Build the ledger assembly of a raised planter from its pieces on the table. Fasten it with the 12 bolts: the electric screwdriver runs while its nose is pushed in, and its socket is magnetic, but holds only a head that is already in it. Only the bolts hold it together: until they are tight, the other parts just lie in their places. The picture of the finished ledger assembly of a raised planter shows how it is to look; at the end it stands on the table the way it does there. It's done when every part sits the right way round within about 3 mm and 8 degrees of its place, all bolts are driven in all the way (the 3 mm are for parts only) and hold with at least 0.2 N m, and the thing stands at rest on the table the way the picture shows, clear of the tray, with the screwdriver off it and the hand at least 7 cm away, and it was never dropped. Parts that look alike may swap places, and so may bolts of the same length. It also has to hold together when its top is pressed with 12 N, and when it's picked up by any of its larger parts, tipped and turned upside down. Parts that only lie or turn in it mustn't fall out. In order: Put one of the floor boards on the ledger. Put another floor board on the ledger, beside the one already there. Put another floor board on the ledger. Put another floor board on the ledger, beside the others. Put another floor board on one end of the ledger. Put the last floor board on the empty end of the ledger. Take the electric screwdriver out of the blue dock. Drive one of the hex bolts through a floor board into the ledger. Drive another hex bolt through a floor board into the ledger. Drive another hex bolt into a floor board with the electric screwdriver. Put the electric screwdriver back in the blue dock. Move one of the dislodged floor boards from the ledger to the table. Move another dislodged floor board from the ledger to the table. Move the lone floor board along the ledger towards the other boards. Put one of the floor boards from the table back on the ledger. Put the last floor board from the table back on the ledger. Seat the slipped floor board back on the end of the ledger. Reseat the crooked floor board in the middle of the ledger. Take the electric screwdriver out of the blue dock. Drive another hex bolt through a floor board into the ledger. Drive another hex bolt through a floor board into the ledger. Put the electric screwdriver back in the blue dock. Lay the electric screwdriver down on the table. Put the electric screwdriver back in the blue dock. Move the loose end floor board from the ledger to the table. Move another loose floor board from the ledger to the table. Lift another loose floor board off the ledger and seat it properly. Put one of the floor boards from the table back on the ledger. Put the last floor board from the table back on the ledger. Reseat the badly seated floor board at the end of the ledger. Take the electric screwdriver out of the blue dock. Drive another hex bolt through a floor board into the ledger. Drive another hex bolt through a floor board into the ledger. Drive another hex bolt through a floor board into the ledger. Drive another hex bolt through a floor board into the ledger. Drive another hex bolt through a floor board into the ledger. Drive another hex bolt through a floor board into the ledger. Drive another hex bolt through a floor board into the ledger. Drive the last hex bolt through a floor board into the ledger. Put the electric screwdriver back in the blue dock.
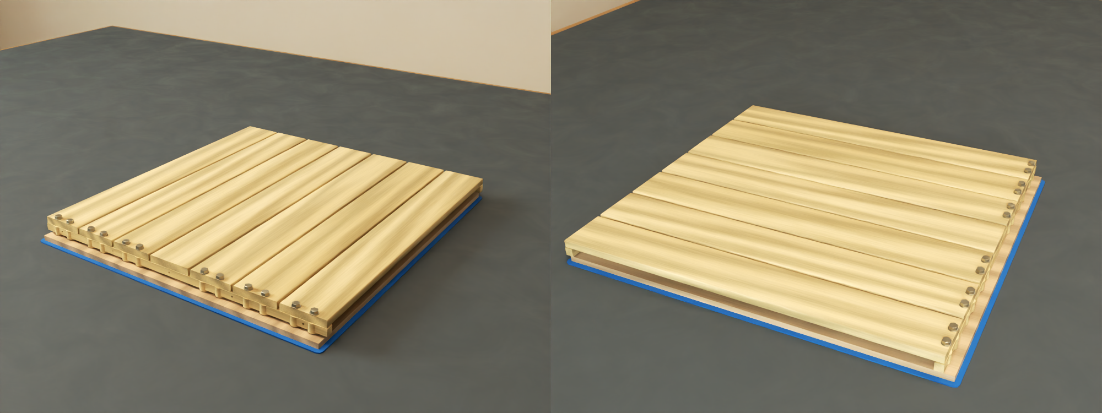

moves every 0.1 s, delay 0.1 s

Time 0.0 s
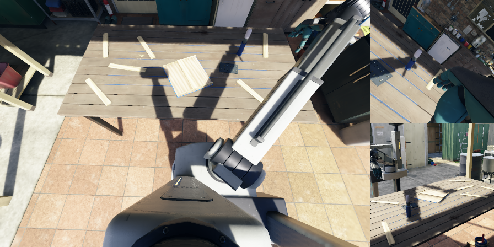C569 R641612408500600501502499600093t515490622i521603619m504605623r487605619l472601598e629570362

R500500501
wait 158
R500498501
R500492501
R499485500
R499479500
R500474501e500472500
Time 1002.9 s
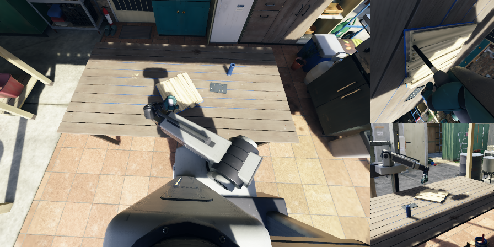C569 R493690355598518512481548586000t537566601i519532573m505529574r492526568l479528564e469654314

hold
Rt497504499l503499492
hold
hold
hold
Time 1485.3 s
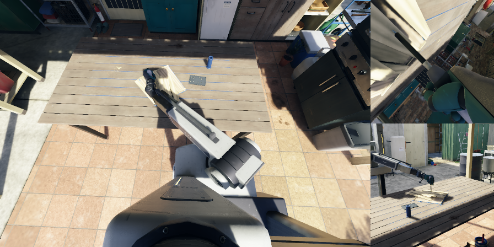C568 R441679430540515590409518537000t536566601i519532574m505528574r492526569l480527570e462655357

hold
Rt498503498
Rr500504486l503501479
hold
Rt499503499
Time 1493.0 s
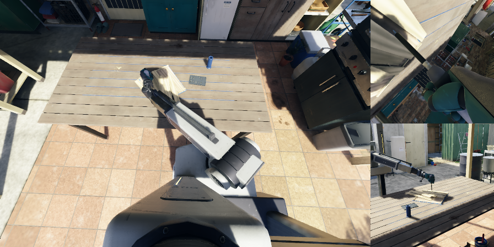C568 R437677427540514591409518537000t535565602i519532574m505528574r492526569l480527570e459653355

Rt498502499l503501479
hold
hold
hold
hold
hold
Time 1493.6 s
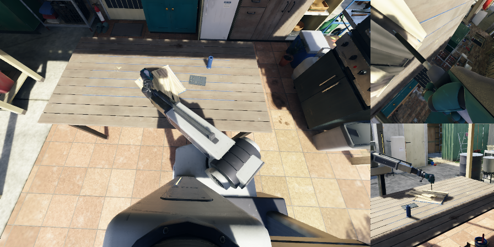C568 R437677427540514591409518537000t535565602i519532574m505528574r492526569l480527570e459653355

hold
hold
Rt499503498l502501479
hold
hold
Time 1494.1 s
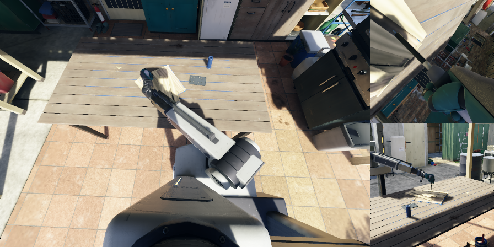C568 R437677427540514591409518537000t535565602i519532574m505528574r492526569l480527570e459653355

hold
hold
hold
hold
hold
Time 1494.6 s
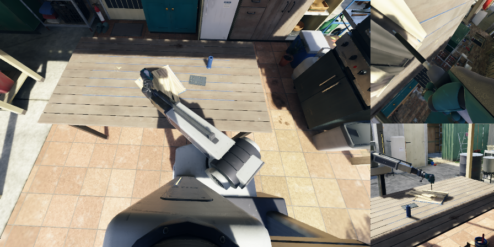C568 R437677427540514591409518537000t535565602i519532574m505528574r492526569l480527570e459653355

hold
hold
Rl503501479
hold
Rt499503498
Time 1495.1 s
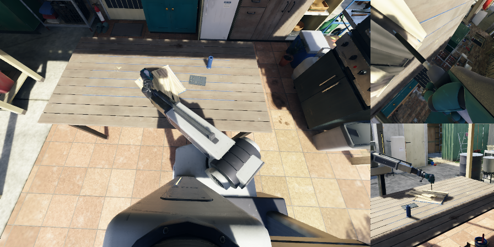C568 R437677427540514591409518537000t535565602i519532574m505528574r492526569l480527570e459653355

hold
hold
hold
hold
Rt499504499
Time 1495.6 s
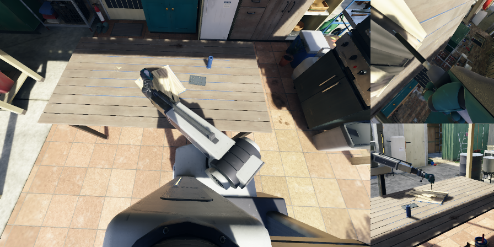C568 R437677427540514591409518537000t535565601i519532574m505528574r492526569l480527570e459653355

Rl502501479
hold
hold
hold
Rt499504497
hold
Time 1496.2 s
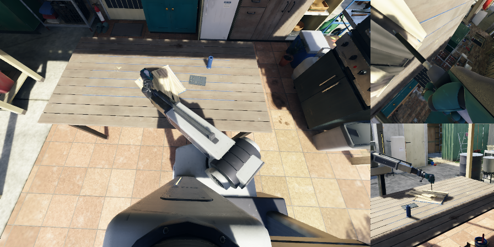C568 R437677427540514591409518537000t536565603i519532574m505528574r492526569l480527570e459653355

hold
hold
Rt498503498
hold
Rl503501479
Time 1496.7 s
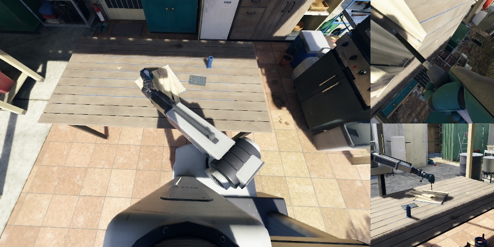C568 R437677427540514591409518537000t535566602i519532574m505528574r492526569l480527570e459653355

hold
hold
hold
hold
hold
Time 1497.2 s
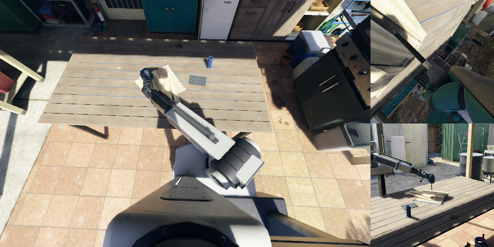C568 R437677427540514591409518537000t535566602i519532574m505528574r492526569l480527570e459653355

hold
Rl502501479
hold
Rt499502499
hold
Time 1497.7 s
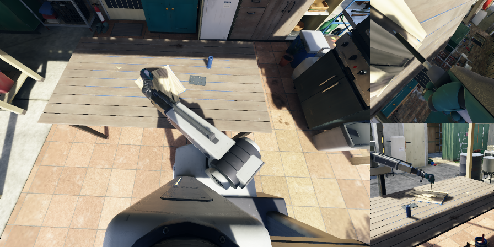C568 R437677427540514591409518537000t535565602i519532574m505528574r492526569l480527570e459653355

hold
hold
hold
hold
hold
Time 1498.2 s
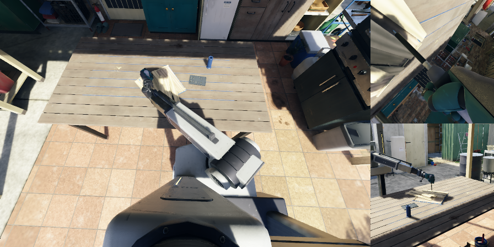C568 R437677427540514591409518537000t536565602i519532574m505528574r492526569l480527570e459653355

hold
hold
Rl503501479
hold
hold
hold
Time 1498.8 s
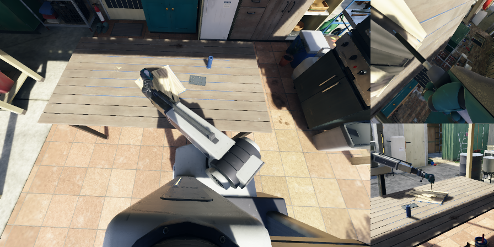C568 R437677427540514591409518537000t536565602i519532574m505528574r492526569l480527570e459653355

hold
hold
hold
Rl502501479
hold
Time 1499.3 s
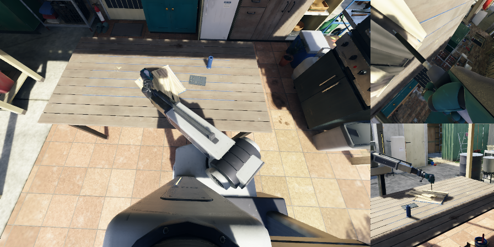C568 R437677427540514591409518537000t536565602i519532574m505528574r492526569l480527570e459653355

hold
hold
hold
hold
hold
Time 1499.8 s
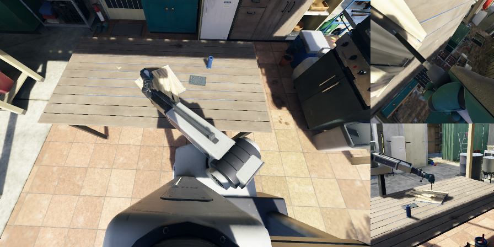C568 R437677427540514591409518537000t536565602i519532574m505528574r492526569l480527570e459653355

hold
hold
hold
Rt499503498
Rl503501479
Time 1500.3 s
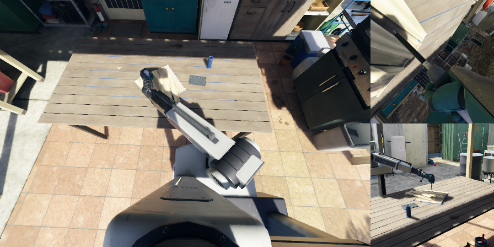C568 R437677427540514591409518537000t536565602i519532574m505528574r492526569l480527570e459653355

hold
hold
hold
hold
hold
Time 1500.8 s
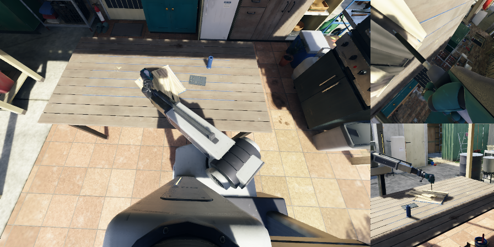C568 R437677427540514591409518537000t536565602i519532574m505528574r492526569l480527570e459653355

hold
hold
Rt498503499r499502482l502501479
hold
hold
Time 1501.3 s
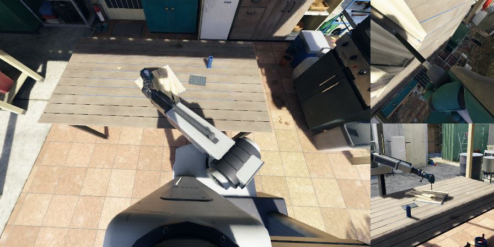C568 R437677427540514591409518537000t535565602i519532574m505528574r492526569l480527570e459653355

hold
hold
Rr500503483
Rt499503498
hold
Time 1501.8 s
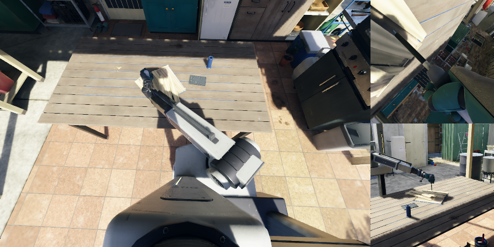C568 R437677427540514591409518537000t535565602i519532574m505528574r492525569l480527570e459653355

hold
Rl503501479
hold
hold
hold
hold
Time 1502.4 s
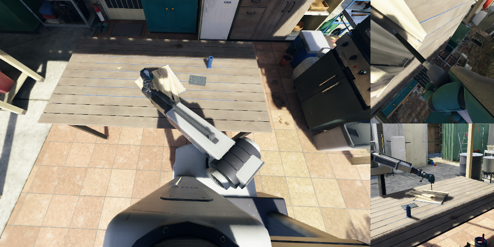C568 R437677427540514591409518537000t535565602i519532574m505528574r492525569l480527570e459653355

hold
hold
Rt499503498r500503484
hold
hold
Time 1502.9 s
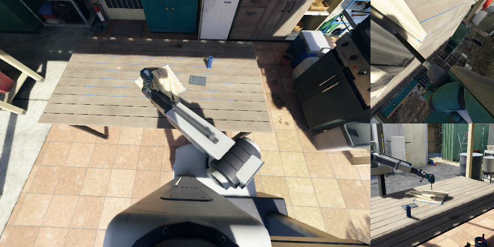C568 R437677427540514591409518537000t536565602i519532574m505528574r492526569l480527570e459653355

hold
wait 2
Rr499503484
hold
Rl502501480
hold
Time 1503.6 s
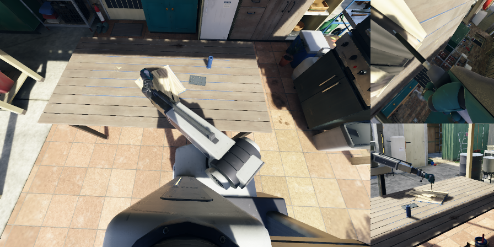C568 R437677427540514591409518537000t536565602i519532574m505528574r491526569l480527570e459653355

Rt498503498
Rr500503484
hold
hold
hold
hold
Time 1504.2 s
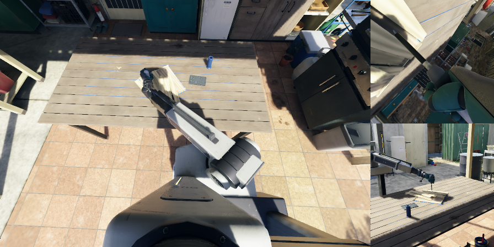C568 R437677427540514591409518537000t535566601i519532574m505528574r492526569l480527570e459653355

hold
hold
hold
Rt499502499l503501479
Rr500503485
